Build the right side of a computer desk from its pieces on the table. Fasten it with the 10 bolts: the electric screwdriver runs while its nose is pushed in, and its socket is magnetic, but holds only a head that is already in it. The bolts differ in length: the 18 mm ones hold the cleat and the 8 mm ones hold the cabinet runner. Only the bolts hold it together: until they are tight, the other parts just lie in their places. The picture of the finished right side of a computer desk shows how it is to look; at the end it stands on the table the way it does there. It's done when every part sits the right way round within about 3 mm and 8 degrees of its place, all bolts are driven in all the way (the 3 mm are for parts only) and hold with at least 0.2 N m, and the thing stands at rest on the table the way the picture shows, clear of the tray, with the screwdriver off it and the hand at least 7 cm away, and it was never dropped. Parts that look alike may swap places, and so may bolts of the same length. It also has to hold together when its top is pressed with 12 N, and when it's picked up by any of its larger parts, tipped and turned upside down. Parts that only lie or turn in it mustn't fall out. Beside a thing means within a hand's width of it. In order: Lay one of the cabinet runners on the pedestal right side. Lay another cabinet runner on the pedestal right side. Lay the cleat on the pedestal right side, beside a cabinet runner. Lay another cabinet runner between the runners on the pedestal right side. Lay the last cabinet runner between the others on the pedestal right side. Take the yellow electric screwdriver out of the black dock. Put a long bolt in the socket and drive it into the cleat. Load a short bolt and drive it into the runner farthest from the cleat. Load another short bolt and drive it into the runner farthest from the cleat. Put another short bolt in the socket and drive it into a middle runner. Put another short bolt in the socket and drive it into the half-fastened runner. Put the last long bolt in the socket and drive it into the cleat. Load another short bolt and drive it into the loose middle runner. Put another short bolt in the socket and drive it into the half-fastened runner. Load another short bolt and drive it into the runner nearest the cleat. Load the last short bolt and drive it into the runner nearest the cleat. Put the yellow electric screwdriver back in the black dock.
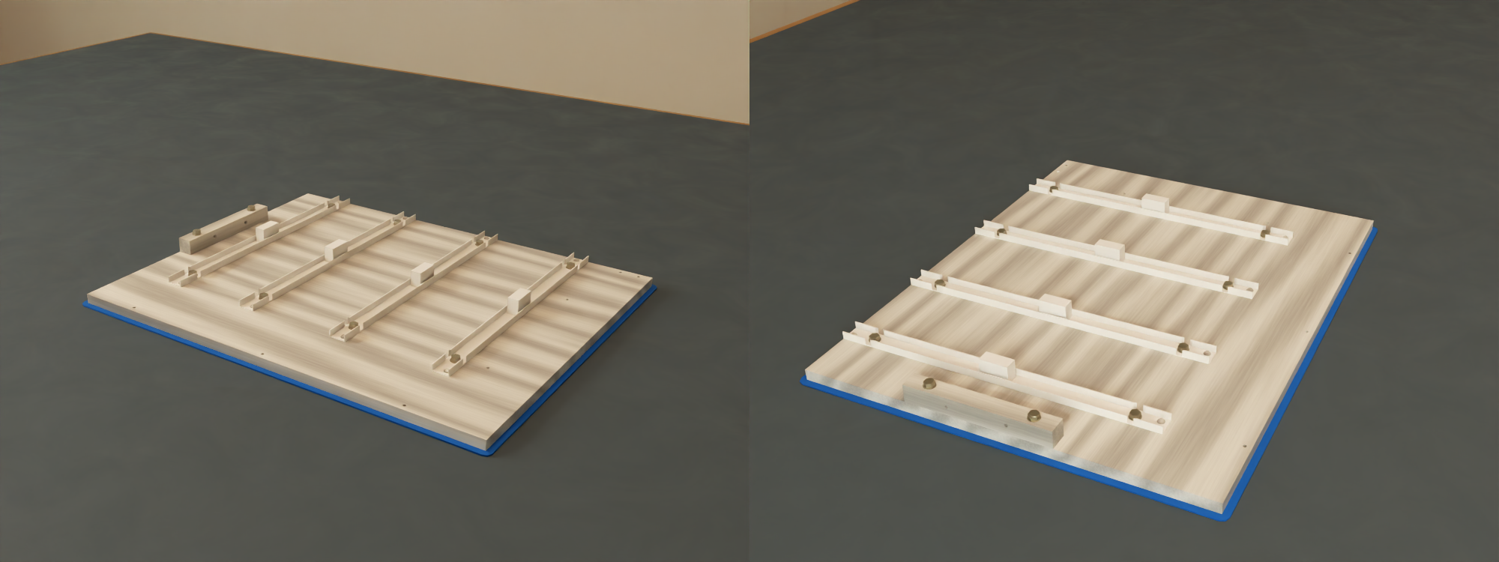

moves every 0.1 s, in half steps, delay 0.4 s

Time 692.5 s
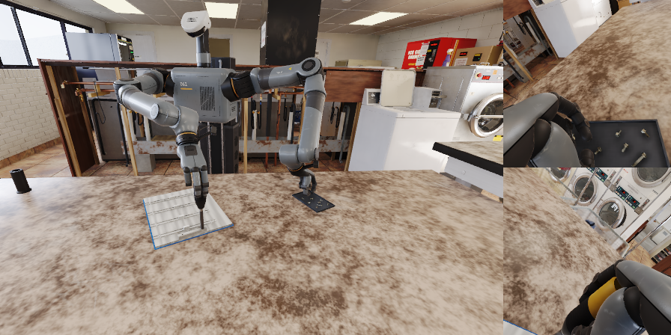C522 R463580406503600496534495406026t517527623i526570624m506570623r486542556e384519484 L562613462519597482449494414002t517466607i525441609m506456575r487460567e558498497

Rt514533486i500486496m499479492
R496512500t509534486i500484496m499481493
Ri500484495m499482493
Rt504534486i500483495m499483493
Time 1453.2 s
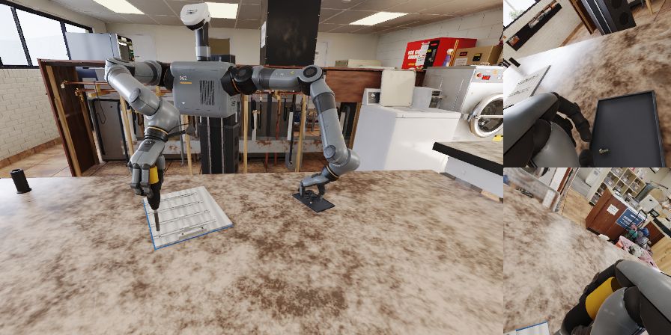C522 R432575398501600495471496404027t517527623i526571625m506570624r486542556e378501484 L559613451500600499591500459002t517467607i525441609m506456575r487460566e559504496

Ri500482495m499484493
Ri500482495m499484493
Ri500482495m499484494 Lt500501500i500498500
Ri500482495m499484494 L504508506500502500500t500502500
Ri500482495m499484494 L508518511498504499500
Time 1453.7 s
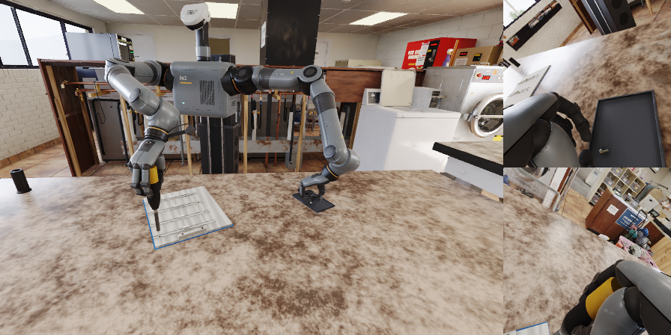C522 R432575398501600495471496404027t517527623i526571625m506570624r486542556e378501484 L559613451500600499591500459002t517467607i525441609m506456575r487460566e559504496

Ri500482495m499484494 L506520510
Ri500482495m499484493 L504516506500502500500
Ri500482495m499484493 L501510503
Ri500482495m499484493
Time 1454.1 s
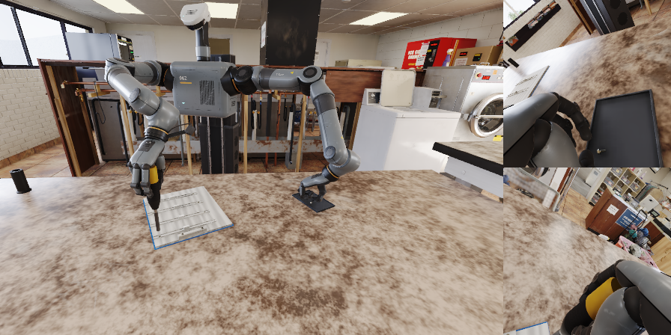C522 R432575398501600495471496404027t517527623i526571625m506570624r486542556e378501484 L560615452500600499590500457004t517468607i525439609m506456575r487460566e559505495

Ri500482495m499484494
Ri500482495m499484494
Ri500482495m499484494
Ri500482495m499484493
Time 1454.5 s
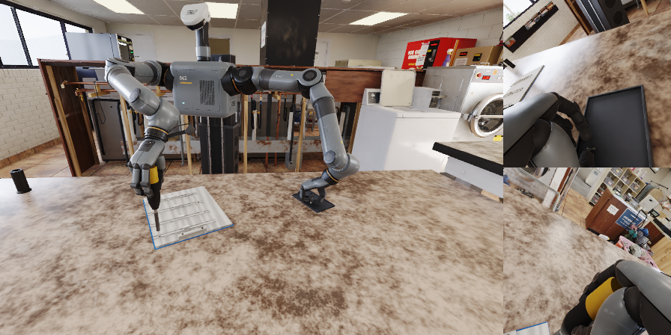C522 R432575398501600495471496404027t517527623i526571625m506570624r486542556e378501484 L561617452500600499590500457004t517468607i525439609m506456575r487460566e558507495

Ri500482495m499484493 L500500500
Ri500482495m499484493
Ri500482495m499484494 L500502500
Ri500482495m499484494
Ri500482495m499484494 L500502500
